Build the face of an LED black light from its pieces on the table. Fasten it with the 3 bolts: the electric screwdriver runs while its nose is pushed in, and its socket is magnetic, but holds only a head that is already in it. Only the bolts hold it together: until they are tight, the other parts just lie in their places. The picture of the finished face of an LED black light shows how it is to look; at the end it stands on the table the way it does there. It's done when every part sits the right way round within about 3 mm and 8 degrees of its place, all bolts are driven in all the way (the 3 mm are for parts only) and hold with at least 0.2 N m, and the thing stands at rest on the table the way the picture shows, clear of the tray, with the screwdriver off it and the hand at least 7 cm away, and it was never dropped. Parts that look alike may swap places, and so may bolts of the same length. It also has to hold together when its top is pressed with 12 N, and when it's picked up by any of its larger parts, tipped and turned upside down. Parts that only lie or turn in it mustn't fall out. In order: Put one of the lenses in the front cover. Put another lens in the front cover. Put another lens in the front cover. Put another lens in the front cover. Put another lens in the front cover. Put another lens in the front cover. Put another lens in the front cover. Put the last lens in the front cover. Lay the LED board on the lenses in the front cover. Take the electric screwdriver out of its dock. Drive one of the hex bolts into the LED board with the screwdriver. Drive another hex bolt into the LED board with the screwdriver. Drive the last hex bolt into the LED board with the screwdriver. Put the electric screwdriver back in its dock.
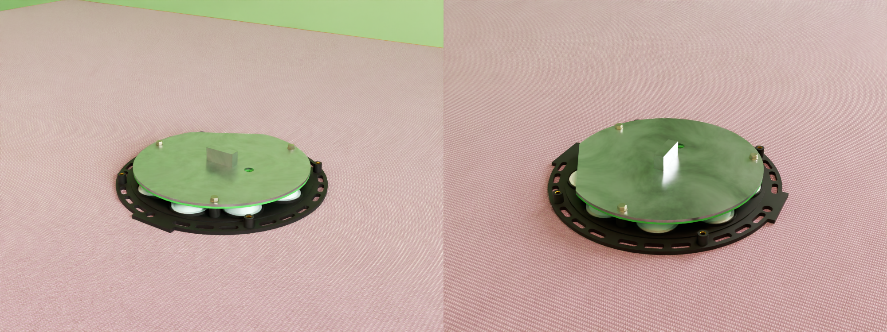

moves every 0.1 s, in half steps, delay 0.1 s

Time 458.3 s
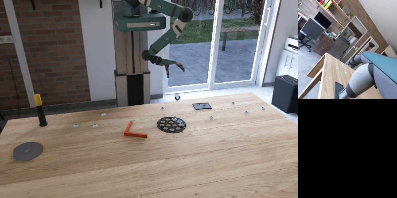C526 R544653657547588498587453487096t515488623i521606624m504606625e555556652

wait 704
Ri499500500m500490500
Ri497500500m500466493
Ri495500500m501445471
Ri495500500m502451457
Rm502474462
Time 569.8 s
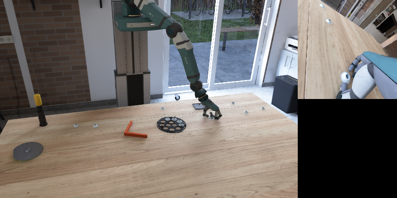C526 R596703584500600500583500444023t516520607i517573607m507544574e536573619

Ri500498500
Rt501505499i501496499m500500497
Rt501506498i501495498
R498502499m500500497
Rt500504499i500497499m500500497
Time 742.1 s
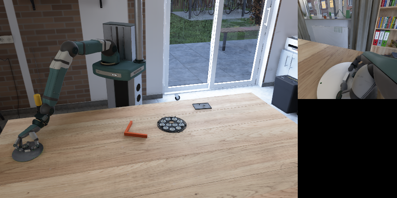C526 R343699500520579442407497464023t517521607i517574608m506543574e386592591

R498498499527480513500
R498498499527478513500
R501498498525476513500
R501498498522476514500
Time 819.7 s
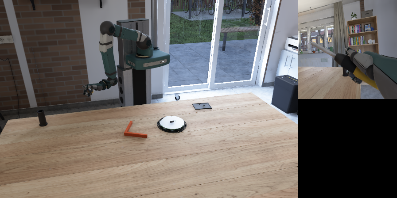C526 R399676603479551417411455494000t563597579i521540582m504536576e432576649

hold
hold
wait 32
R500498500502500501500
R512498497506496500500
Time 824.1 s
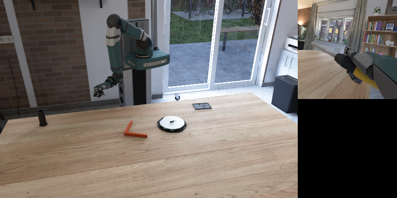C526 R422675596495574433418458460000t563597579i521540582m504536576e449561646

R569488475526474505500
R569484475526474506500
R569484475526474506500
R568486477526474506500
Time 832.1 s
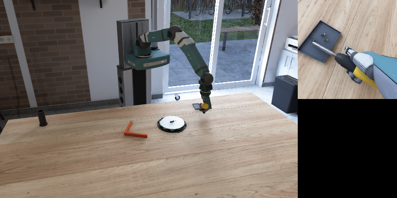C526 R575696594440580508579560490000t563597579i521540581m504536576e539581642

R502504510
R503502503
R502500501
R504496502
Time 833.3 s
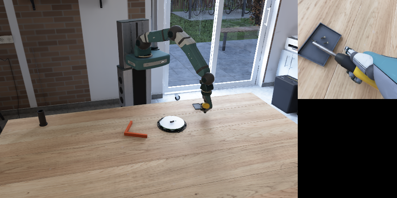C526 R577696595440580508579561490000t563597579i521540581m504536576e540582643

R511500489
R515502495
R509502499
hold
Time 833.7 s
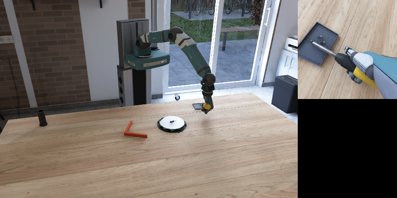C526 R579696593440580508579561490000t563597579i521539581m504536576e541584642

hold
hold
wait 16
R506496500499496497500
R510496502497492497500
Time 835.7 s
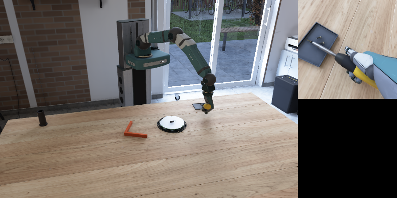C526 R579696593440580508579560490000t563597579i521539581m504536576e541584643

R510498506497490497500
R510500508497492497500
R505500513
R499498517
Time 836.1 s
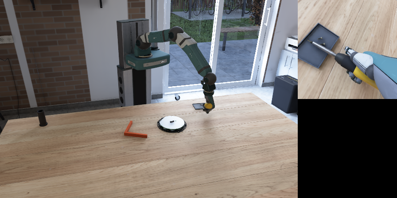C526 R581696593441581503581559493000t563597579i521539581m504536576e541583644

hold
R497498501501502498500
R497502497501504498500
R497504497
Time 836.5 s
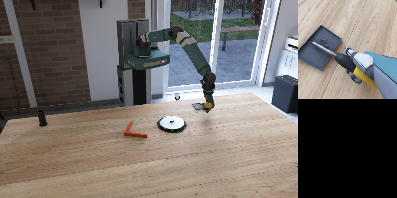C526 R581696595442581503581558492000t563597579i521539581m504536576e541582644

R499504497
hold
hold
hold
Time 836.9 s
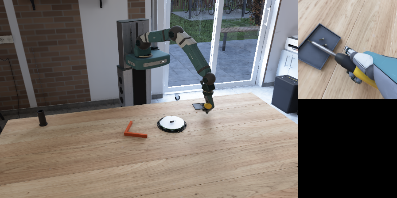C526 R580697595442581504581559492000t564596579i521539581m504536576e541582644

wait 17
R498498499
R497498497
R498498499
hold
R500498504
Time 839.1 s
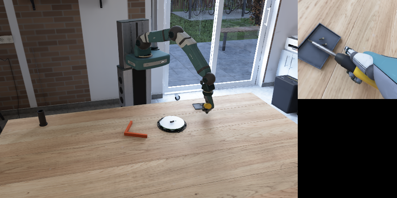C526 R580697595441581504581559492000t564596579i521539581m504536576e541582644

R500498506
R500500506
R500500504
hold
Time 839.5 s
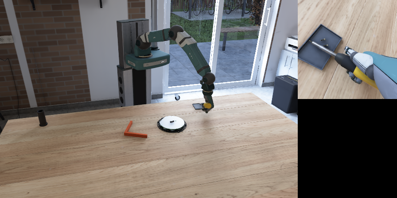C526 R580697596442581503581559492000t564596579i521539581m504536576e541581644

hold
hold
hold
hold
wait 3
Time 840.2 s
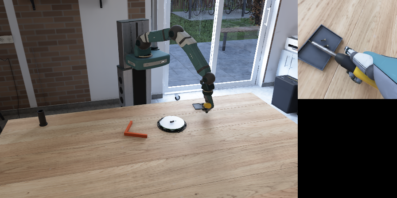C526 R580697596442581503581559492000t564596579i521539581m504536576e541581644

hold
hold
hold
hold
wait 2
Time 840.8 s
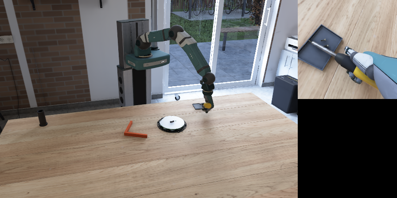C526 R580697596442581503581559492000t564596579i521539581m504536576e541581644

hold
R499498502
hold
R500498504
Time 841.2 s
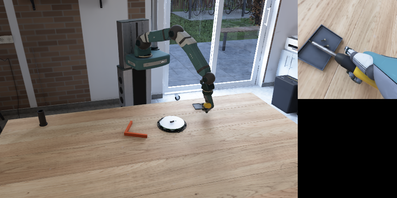C526 R580697596442581503581558492000t564596579i521539581m504536576e541581645

hold
R499500502
hold
R499500497
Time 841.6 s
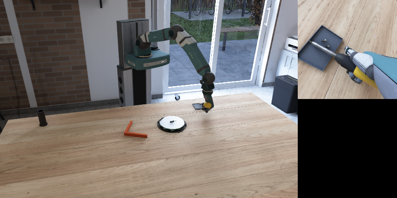C526 R580697597442581504581559492000t564596579i521539581m504536576e541581645

R500500494
R500496489
R500492489
R499492491
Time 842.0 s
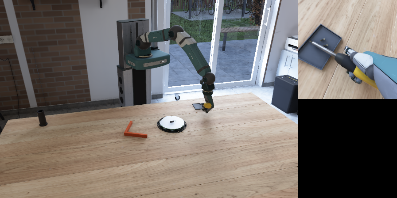C526 R580696595442581503581559492000t564596579i521539581m504536576e541582644

hold
R500498500500500500500
hold
hold
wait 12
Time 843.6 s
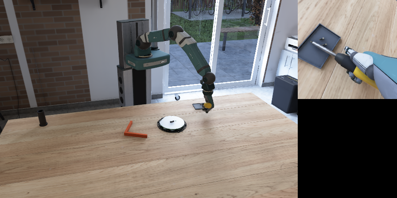C526 R580696595442581503581559492000t564596579i521539581m504536576e541582644

hold
hold
hold
hold
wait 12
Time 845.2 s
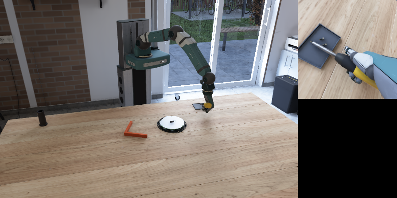C526 R580696595442581503581559492000t564596579i521539581m504536576e541582644

hold
hold
hold
hold
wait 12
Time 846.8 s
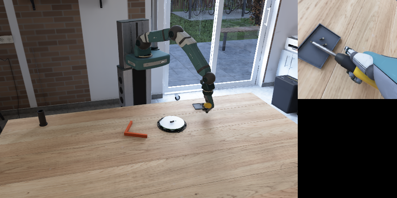C526 R580696595442581503581559492000t564596579i521539581m504536576e541582644

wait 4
R500494500
R500488500
R500472500
R497454497499500497500
R493434486495500496500
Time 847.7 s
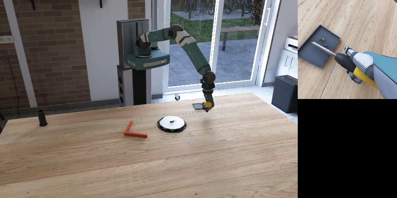C526 R580693594442581503581558492000t564596579i521539581m504536576e541580644

R485426470490500492500
R471434446482498486500
R457448432475498483500
R448460428470496483500
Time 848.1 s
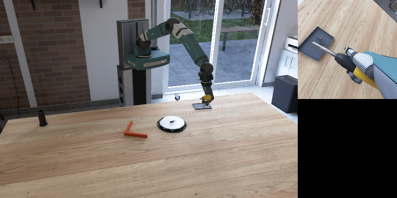C526 R575678585448585494585551487000t564596579i521539581m504536576e532566646

R441468428469496485500
R435470432467498486500
R429468437466498488500
R425464442465498490500
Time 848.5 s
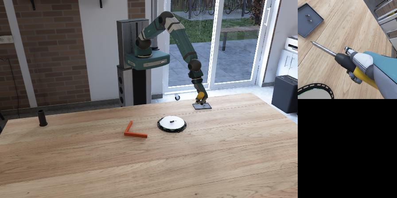C526 R564672571457587475590538479000t564596579i521539581m504536576e524560646

R424464444464498492500
R421468450466500494500
R419470455465500496500
R418470463464500498500
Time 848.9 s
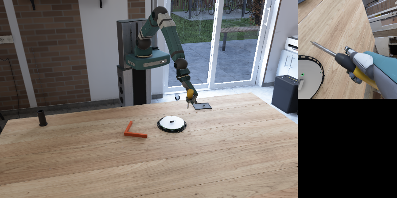C526 R546664557462578450592525470000t564596579i521539581m504536576e512552647

R417472470465502500500m501502490
R413474474466504503500
R412478478465504505500
R413482481465506507500m501502489
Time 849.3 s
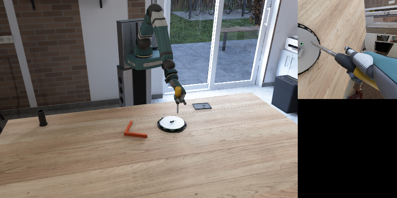C526 R528658549461562432591517462000t564596579i521539581m505536576e505549647

R417492485467506506500
R434516492475506507500
R453534498482504506500i501500491
R477536499
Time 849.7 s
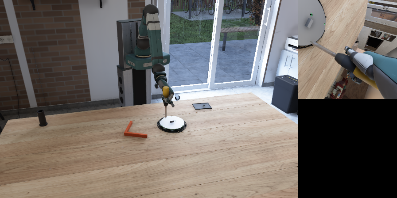C526 R513658546456544422589512456000t564596579i521539581m505535575e500553642

R491526501
R497514501i500500491
R499506502
R502502501
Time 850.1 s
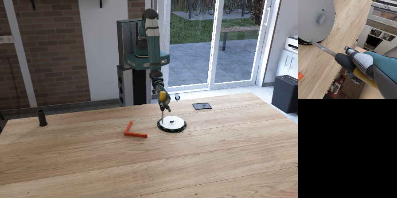C526 R511663546455542421589512455000t564596579i521539581m505535575e500556639

hold
hold
hold
hold
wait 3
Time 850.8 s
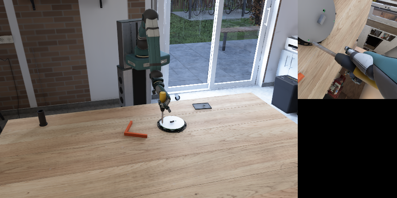C526 R511664546455542421589512455000t564596579i521539581m505535575e501556639

hold
hold
hold
hold
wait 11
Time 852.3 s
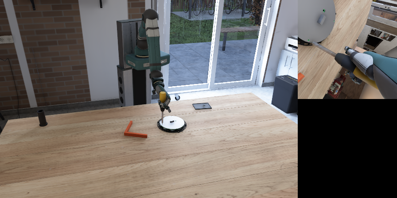C526 R511664546455542421589512455000t564596579i521539581m505535575e501556639

hold
hold
hold
hold
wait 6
